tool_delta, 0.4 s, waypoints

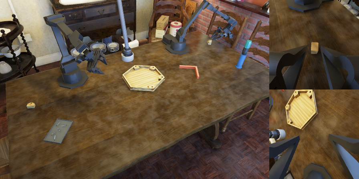R -186 665 955, 46 84 27, -19 39 -90, 66. L 707 798 1618, -70 71 -2, -3 0 100, 30. Camera 1619, 0 66 75, 100 0 0

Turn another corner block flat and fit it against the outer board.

R500500500 L487500534500500500500
